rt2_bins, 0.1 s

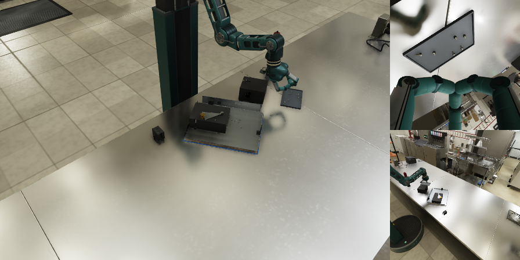R 584 112 91, 44 55 -71, 23 69 68, 0, tips 0 -8 135, 7 4 135, -8 4 135. Base. Camera 1154 -1002 932, -54 48 -69, 67 74 0

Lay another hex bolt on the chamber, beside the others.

0 126 127 131 138 132 105 255 128 128 128 128 129 128 128 128 128 128 128 128
